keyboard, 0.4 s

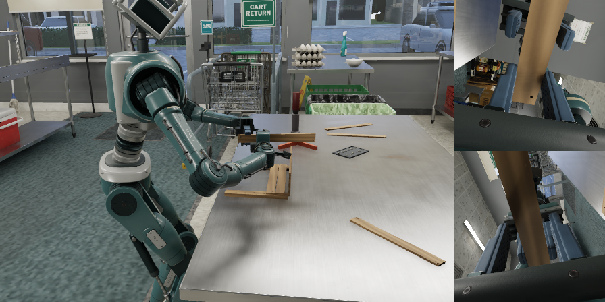R 117 459 1509, 0 0 100, 0 100 0, 47. L 69 459 1530, 1 0 -100, 0 -100 0, 30. Base. Camera 631, -1 32 95, 100 2 0

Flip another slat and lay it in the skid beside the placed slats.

R> s63 k5 q2 z8 L> d1 f1 w2 i2 e2 x30
